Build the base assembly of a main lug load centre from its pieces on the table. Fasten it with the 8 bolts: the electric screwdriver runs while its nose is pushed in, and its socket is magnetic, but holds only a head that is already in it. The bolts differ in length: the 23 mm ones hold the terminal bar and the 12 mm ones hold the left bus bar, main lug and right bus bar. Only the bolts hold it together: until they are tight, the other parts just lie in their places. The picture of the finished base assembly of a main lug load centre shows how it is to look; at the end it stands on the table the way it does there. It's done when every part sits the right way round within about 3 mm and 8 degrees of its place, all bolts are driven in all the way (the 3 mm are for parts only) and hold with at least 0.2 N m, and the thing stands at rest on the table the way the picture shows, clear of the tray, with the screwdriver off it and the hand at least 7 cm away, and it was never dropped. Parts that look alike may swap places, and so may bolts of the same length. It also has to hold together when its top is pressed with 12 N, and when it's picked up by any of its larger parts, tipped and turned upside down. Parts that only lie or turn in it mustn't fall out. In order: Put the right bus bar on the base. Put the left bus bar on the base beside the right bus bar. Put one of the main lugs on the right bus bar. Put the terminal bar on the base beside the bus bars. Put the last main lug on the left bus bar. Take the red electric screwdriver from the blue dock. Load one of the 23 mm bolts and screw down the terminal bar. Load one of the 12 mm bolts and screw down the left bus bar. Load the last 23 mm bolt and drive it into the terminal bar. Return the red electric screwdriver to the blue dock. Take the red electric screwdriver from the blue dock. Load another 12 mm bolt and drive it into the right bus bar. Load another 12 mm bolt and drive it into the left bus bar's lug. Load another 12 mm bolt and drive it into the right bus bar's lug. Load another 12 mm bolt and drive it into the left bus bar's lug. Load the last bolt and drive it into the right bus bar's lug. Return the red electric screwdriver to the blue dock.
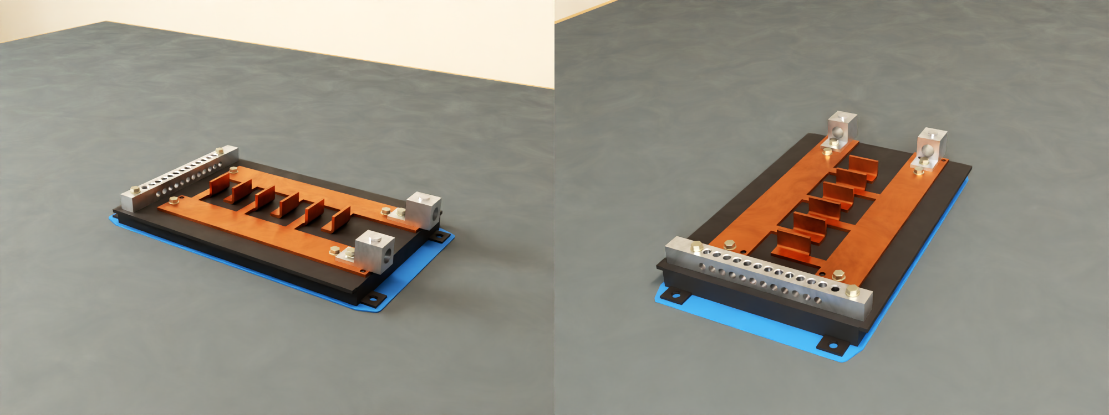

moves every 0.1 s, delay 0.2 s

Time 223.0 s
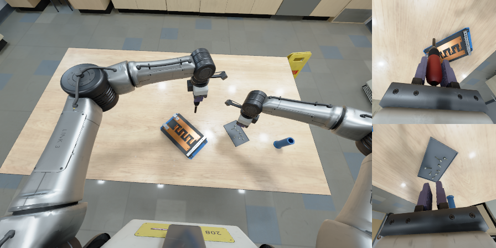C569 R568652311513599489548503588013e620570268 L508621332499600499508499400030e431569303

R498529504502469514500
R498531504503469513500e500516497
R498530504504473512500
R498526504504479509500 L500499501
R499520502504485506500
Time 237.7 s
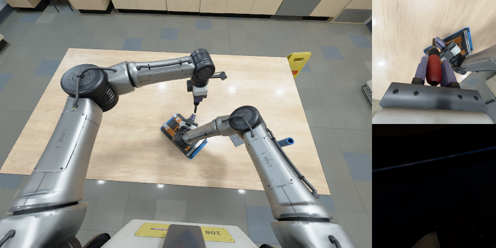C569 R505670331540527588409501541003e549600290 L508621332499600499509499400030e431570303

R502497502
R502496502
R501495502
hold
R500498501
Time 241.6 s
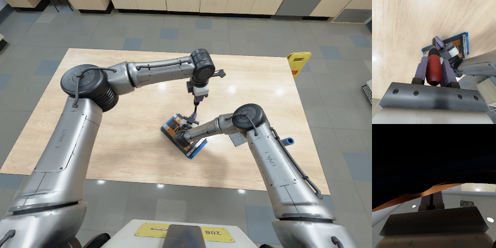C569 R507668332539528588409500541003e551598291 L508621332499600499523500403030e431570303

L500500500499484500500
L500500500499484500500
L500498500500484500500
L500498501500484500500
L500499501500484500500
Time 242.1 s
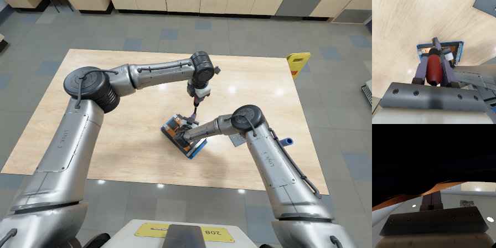C569 R507669332539528588409500541000e551600290 L507623332499600499551499414030e431572302

L500499500500483501500e501497501
Re500499503 L500500500500483501500
L500499500500484500500
R500498501500500500500 L500498500500484500500
L500501500500484500500
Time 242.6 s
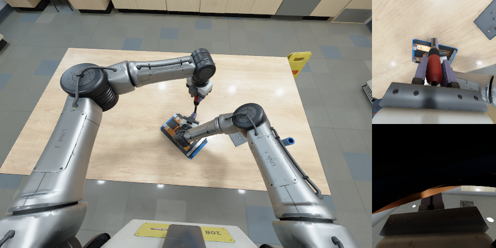C569 R507668332539528588409500541003e551598291 L507621331499600498575500434030e432569303

L500500499500484500500
L500500500499484500500
R499500501 L500499501499484500500
L500499501500488500500
R500499500 L500500500500494500500
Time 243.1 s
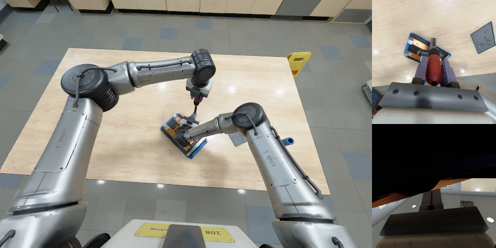C569 R507668332539528588409500541000e551597291 L507621331500600499590500456030e431570303

hold
hold
hold
L500500500
hold
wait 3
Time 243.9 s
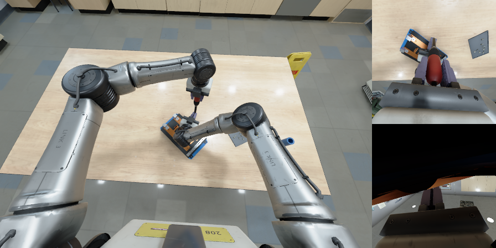C569 R507667332539528588409500541003e551597291 L507621331500600498595500469030e431570303

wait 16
R500500500500500500514
R500500500500500500510
hold
hold
hold
hold
hold
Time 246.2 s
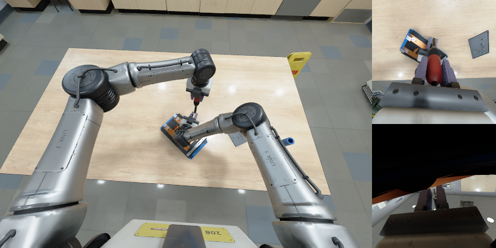C569 R507667332539528588409500541013e551597291 L507621331500600498595500469030e432570303

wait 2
Re509510496
Re519523490
Re523530486
Re521531484
Re518532482
Re516532479
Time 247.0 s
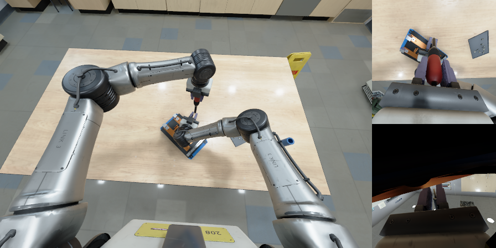C569 R507668332540529587409500541013e557605288 L507621331500600498595500469030e432570303

R500500500e513531477
Re510531476
Re507531475
Re505530473
Re502529472
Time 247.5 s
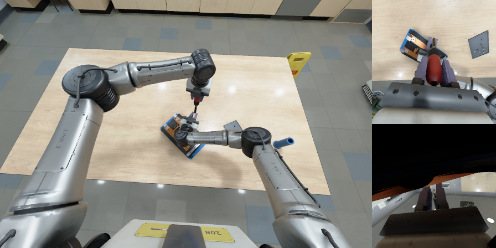C569 R507668332539529587409500541013e565622276 L507621331500600498595500469030e431570303

Re499528471
Re496527469
Re493526468
R499500500e490525468
Re487523468
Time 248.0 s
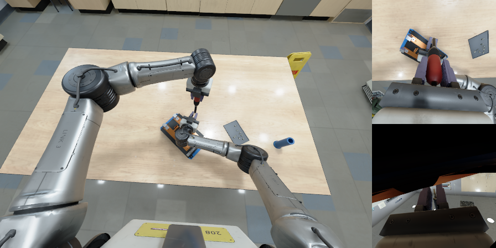C569 R507667333539529587409500541013e565637261 L507621331500600498595500469030e432570303

R499500498e490515477
R498500495
R498500491501500501500
R499500486501501504500
R502499479501504510500
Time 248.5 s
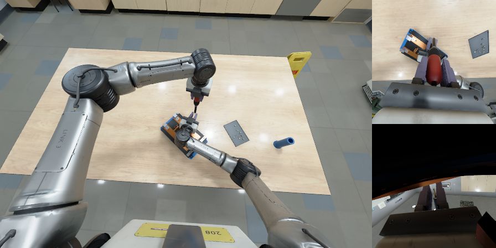C569 R506667332539528587409500541013e560646249 L507621331500600498595500469030e432570303

R506498473502507517500
R513497468503510524500
R520495465504513529500
R524493464504516532500 L500499495500503500500
R524492463504518533500 L499499489500507500500
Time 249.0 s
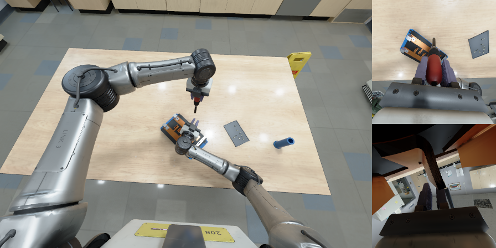C569 R509666320539535585416477549013e564651239 L507621331500600498595500469030e432570303

R523493466504519532500 L496499478500513500500
R523495470504521532500 L494499467500520500500e486496499
R523497479504522531500e499505466 L494499457500526500500
R523499486503523530500 L494498451500530500500e486497499
R523501493503524529500 L493499448499532501500
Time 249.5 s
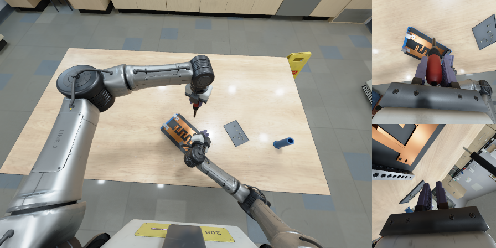C569 R522662302539554575463435566013e569655217 L506621322500600499588500452030e427570302

R522499498503526528500 L492496448499533501500
R523501500503527527500 L493498447499532500500
R523501499503527526500 L493499447500532500500e499497500
R524501498503528525500e480501487 L495503453500529500500
R524501498502529524500 L496508461500524500500
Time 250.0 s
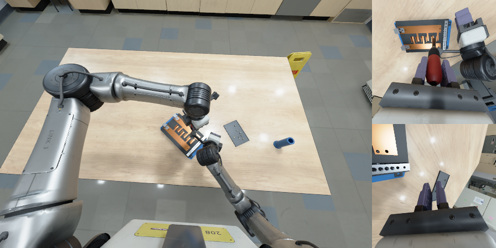C569 R535661298536571561533429563013e563658204 L502620296499600499547500412030e422569302

R524501499502530523500 L497512473499517500500
R523502499501531522500 L497514483499510501500
R522501498501532520500 L498511491500505500500
R523501498501533519500 L499509497500502500500
R524502501501533518500e474498514 L500505500
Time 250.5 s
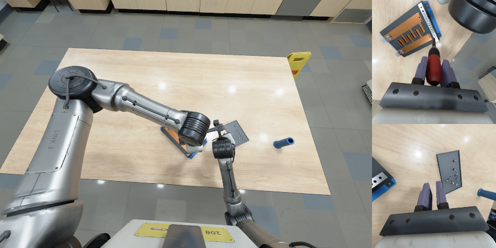C569 R549663296530584545585455527013e550659200 L501625277498600499511499401030e423571302

R524503506500534517500e481497523
R524505514499534515500
R523506521499535514500e488494539
R522508527499536513500e499494544
R524509532498536512500
